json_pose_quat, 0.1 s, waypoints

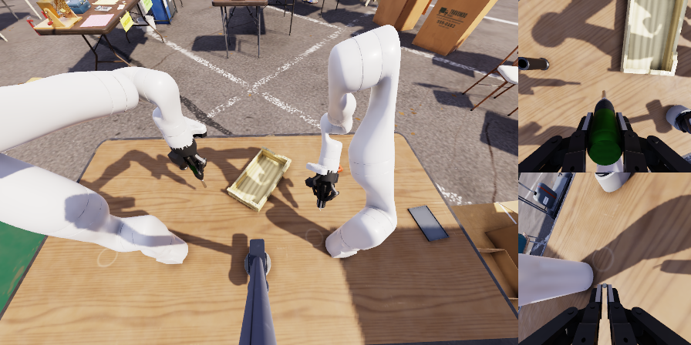R 206 -265 880, -62 8 -78, 72 46 -52, 6. L 296 214 1026, 1 -1 -100, -51 -86 1, 33. Camera -90 -2 1573, 54 -2 -84, -3 -100 0
{"right": {"position": [0.206, -0.265, 0.880], "rotation": [0.298, -0.501, -0.801, 0.139], "gripper": 0.006}, "left": {"position": [0.296, 0.214, 1.026], "rotation": [0.006, 0.965, -0.263, 0.004], "gripper": 0.033}}

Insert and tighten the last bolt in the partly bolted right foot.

{"right": {"position": [0.217, -0.223, 0.883], "rotation": [0.306, -0.431, -0.844, 0.091], "gripper": 0.005}, "left": {"position": [0.295, 0.214, 1.027], "rotation": [0.009, 0.966, -0.258, 0.006], "gripper": 0.023}}
